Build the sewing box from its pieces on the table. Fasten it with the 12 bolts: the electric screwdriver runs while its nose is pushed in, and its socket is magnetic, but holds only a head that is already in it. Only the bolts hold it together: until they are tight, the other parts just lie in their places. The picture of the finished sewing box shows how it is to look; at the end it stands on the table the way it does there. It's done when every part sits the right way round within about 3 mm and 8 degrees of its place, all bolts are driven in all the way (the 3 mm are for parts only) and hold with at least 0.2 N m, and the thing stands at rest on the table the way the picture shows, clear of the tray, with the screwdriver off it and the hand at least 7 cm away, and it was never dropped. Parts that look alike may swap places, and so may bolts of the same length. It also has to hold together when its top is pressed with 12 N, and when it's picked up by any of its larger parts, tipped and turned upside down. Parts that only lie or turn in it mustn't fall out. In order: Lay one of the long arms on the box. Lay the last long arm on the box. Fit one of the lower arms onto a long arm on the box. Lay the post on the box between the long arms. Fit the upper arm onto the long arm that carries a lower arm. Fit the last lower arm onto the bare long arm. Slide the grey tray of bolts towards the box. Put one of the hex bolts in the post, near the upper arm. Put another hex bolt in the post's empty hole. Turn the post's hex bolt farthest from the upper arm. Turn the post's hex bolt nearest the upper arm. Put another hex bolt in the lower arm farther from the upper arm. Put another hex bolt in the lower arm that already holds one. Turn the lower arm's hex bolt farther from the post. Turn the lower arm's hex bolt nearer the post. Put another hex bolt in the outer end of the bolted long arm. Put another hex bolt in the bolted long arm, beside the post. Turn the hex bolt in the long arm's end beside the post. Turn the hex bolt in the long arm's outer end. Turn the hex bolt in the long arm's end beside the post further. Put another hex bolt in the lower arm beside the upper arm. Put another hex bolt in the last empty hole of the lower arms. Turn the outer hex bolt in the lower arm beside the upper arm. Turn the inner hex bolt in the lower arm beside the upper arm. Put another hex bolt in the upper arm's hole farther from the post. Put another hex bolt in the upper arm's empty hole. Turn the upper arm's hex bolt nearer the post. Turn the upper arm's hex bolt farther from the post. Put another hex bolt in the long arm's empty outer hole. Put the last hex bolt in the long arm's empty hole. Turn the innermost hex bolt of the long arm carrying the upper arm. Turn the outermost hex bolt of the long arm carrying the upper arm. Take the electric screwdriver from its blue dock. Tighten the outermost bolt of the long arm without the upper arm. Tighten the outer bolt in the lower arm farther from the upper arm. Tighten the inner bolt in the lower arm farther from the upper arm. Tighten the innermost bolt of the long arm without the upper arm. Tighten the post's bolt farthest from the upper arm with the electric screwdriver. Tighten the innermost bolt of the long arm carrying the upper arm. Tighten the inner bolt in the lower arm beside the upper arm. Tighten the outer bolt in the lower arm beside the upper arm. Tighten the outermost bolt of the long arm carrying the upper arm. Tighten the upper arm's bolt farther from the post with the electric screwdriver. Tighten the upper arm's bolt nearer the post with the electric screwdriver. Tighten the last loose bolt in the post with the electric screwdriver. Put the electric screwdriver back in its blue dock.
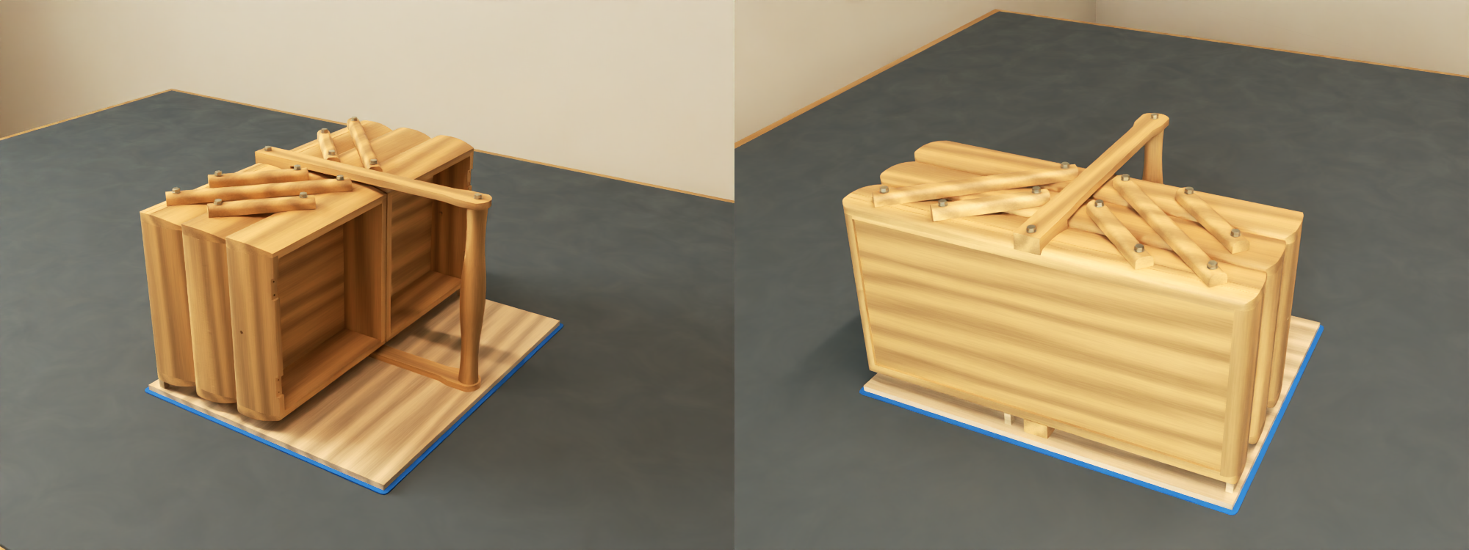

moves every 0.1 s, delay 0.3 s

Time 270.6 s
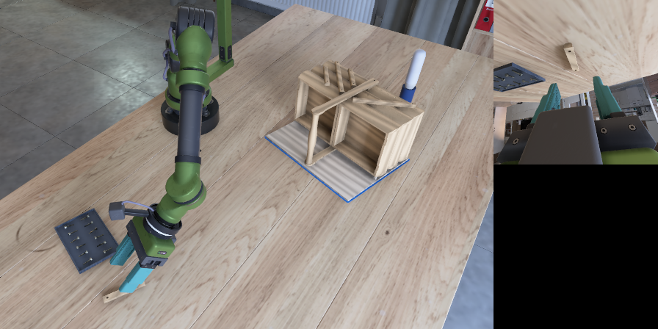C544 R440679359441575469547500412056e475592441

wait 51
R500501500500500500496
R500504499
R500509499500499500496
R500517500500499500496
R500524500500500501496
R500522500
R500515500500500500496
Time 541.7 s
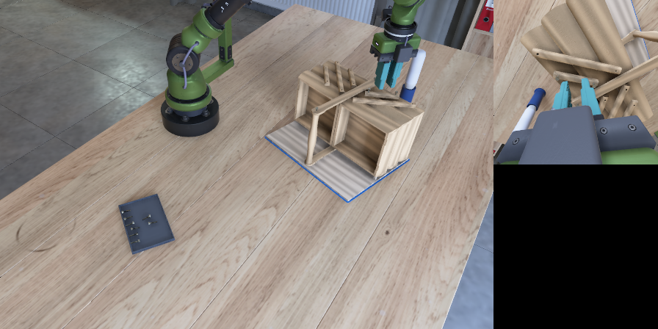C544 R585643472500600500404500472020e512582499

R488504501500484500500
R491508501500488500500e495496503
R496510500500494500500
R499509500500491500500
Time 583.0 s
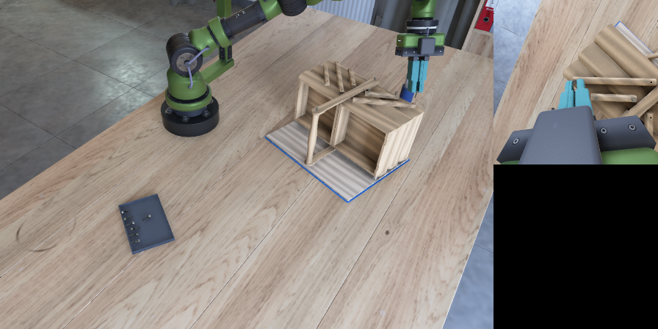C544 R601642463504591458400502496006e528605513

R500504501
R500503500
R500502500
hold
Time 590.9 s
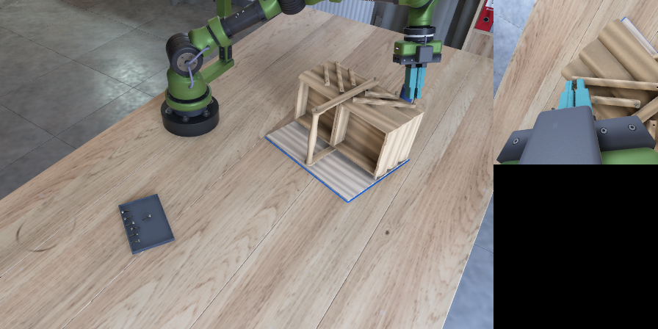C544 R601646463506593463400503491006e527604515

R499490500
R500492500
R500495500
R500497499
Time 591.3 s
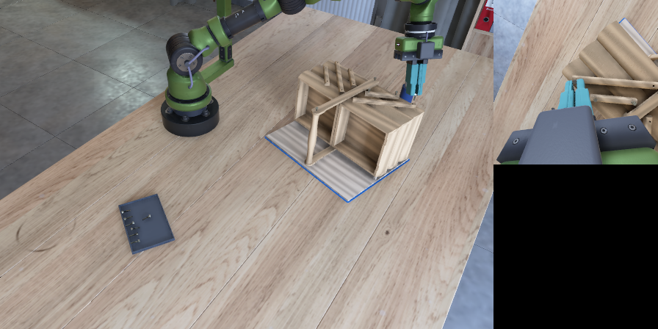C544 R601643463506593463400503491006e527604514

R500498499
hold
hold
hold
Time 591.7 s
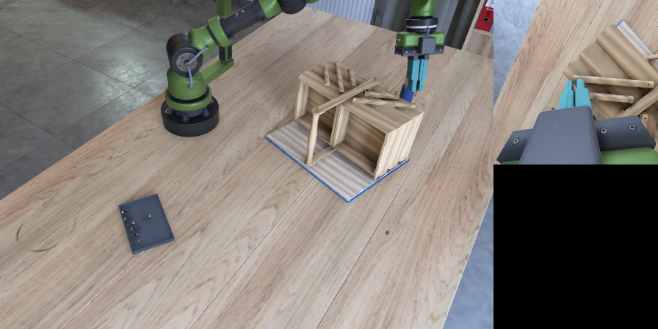C544 R601640463506593463400503491006e527603513

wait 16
R500503500
R499507500
R499509501
R500508501
R500507500
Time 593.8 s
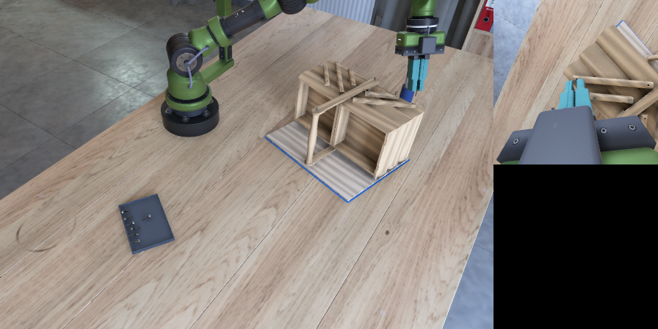C544 R601640463506593463400503491006e527603513

R500506500
R501505500
R501503500
hold
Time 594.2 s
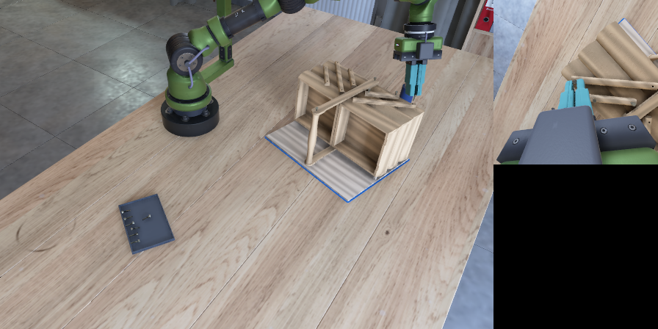C544 R601644463506593463400503491006e527603514

hold
hold
R500500500
hold
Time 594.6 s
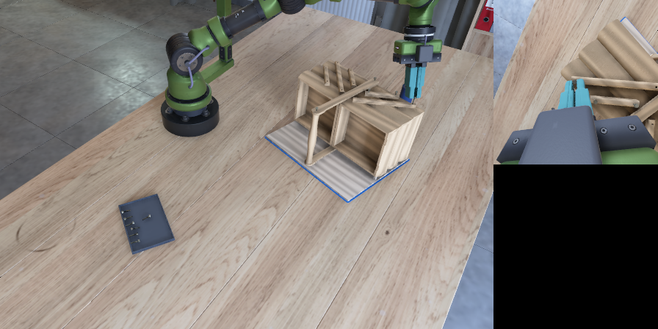C544 R601645463506593463400503491006e527604515

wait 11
R500500500497502500500
R500501501492505500500
R500501501492505499500
R500501500496503499500
R500502500
R500502500
hold
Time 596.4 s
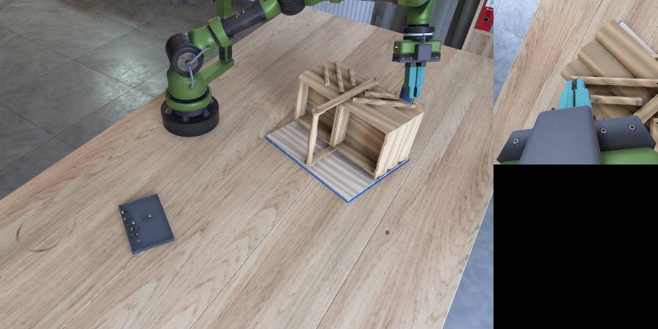C544 R601645463504589455400503496006e528606518

R500502500
hold
hold
hold
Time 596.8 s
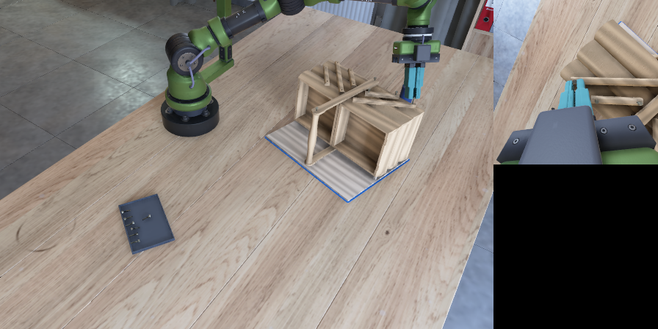C544 R601646463504589454400503497006e528606518

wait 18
R500500500501501500500
R501500500504503500500
R501501499506505501500
hold
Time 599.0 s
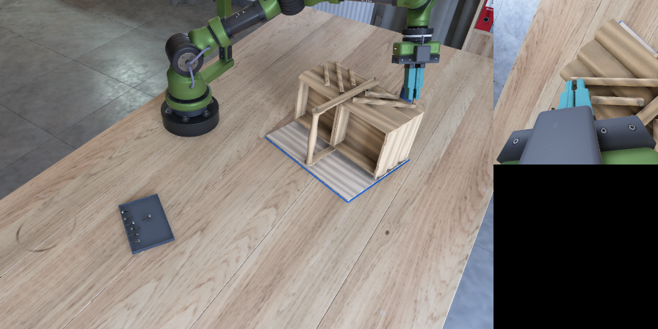C544 R601646463504589455400503497006e528606518

R500501500
R500501501
R500501500
R500501500
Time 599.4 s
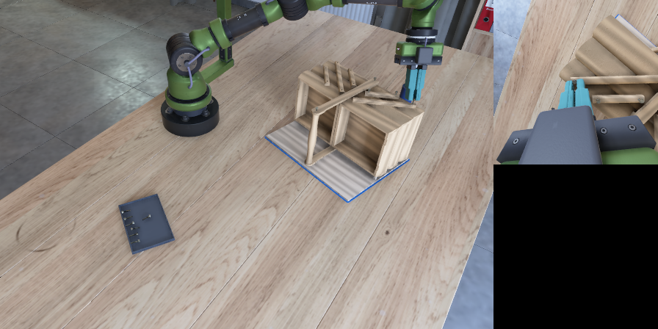C544 R601647463501592460400502502006e529607513

R500502499
R500502500
R500502500
hold
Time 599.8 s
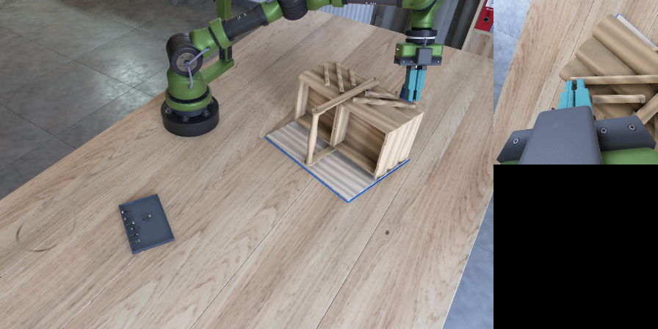C544 R601647463501591460400502502006e529607514

R501501500
hold
hold
hold
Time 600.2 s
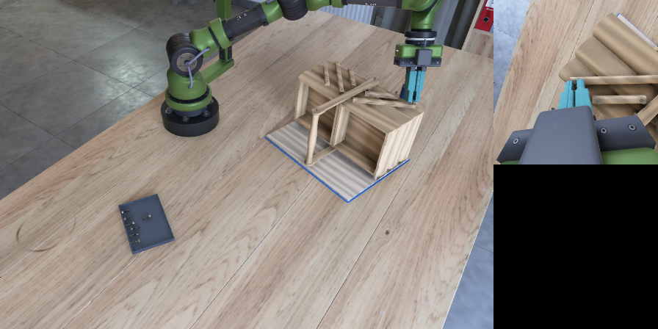C544 R601648463501591460400502502006e529608514

hold
hold
hold
hold
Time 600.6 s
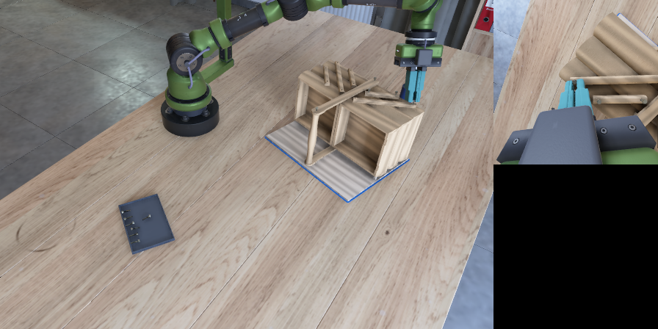C544 R602648463501591460400502502006e529608514

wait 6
R499501500499499500500
R499501500497496500500
R500501501497496500500
hold
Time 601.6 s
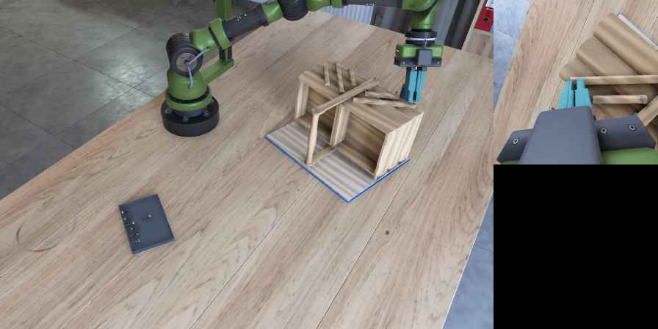C544 R602648463501591459400502502006e529608514

hold
R500501500
hold
hold
hold
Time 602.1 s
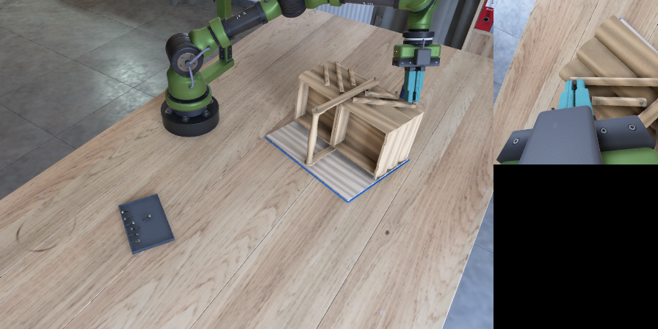C544 R601648463503590456400502498006e528607517

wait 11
R500500500500500500515
hold
R500500500500500500505
hold
hold
R500500500
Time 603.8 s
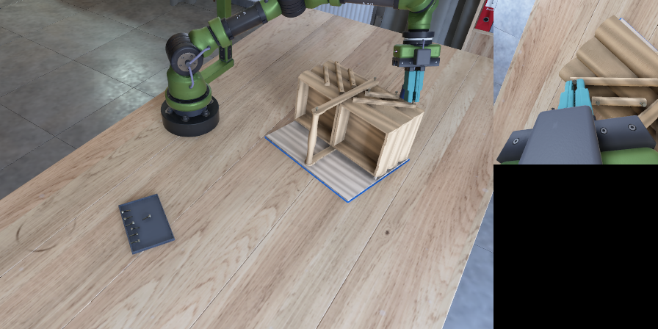C544 R601648463503590456400502498006e528607517

hold
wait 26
R500497501
R500492501
R499484501
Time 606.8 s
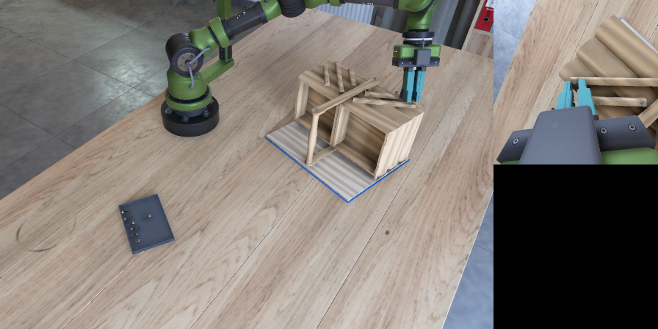C544 R601648463503590456400502498011e528607517

R498478500500499500507
R491482489503495501500
R483490474506491502515
R477497464508488502500e490479491
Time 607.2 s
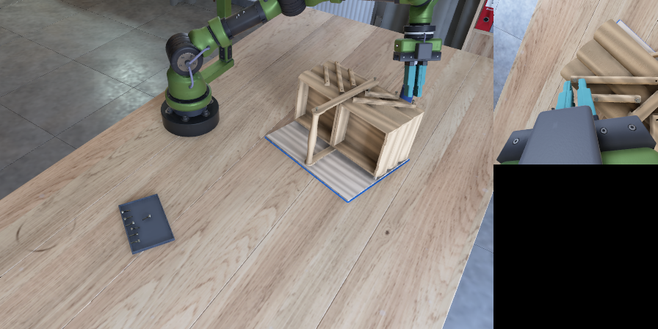C544 R601644463503590456400502498011e528606516

R475500462509486502511
R471500461509486503500
R469500462509486504500
R467501463508485504500
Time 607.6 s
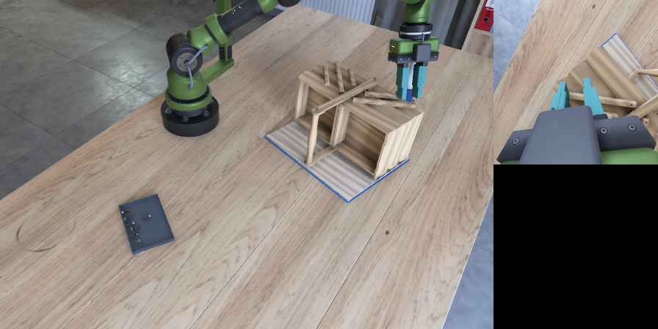C544 R594640452507594465401501483032e525598513

R467501465508485504500
R466501467509486504500
R464501468509486504500e491493471
R462503470508485505500
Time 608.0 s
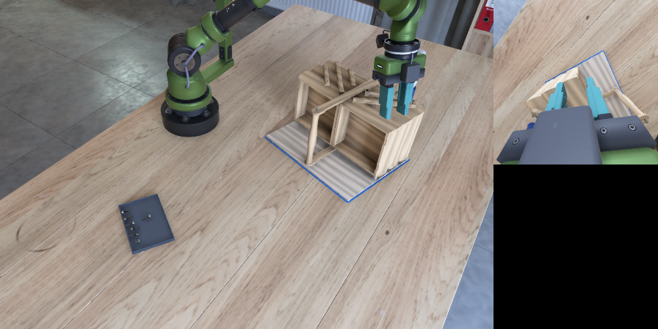C544 R580640436508598479407499462034e520590503

R461506472508485506500
R459509473508485506500
R458511474507485506500
R458513476507485507500
